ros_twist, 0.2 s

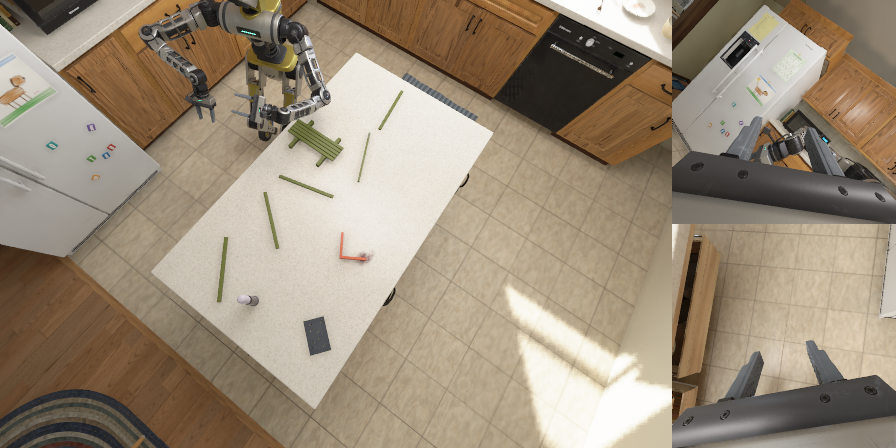R 462 -171 93, 41 0 -91, 0 -100 0, 60. L 500 84 335, 14 -97 21, -84 0 54, 60. Base. Camera 1233 705 1364, -30 -5 -95, -27 96 4

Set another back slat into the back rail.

right_twist: {linear: {x: 0.000, y: 0.000, z: 0.000}, angular: {x: 0.00, y: 0.00, z: 0.00}}
right_gripper: {position: 0.060}
left_twist: {linear: {x: -0.014, y: 0.136, z: -0.057}, angular: {x: 0.23, y: 0.95, z: 0.08}}
left_gripper: {position: 0.062}
cmd_vel: {linear: {x: 0.000, y: 0.000}, angular: {z: 0.00}}
